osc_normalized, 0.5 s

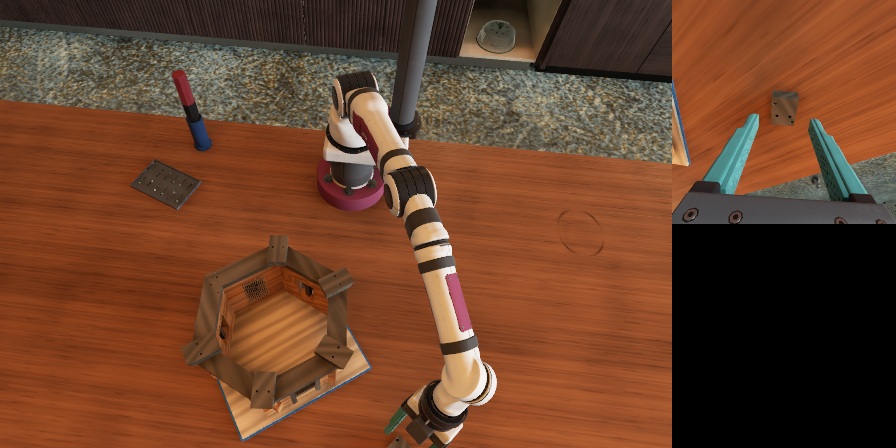R 588 155 54, 25 -23 -94, 66 75 0, 58. Camera 707 46 936, -53 -6 -85, -12 99 0

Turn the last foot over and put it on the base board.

[0.054, -0.051, -0.200, 0.000, 0.000, 0.000, -0.45]
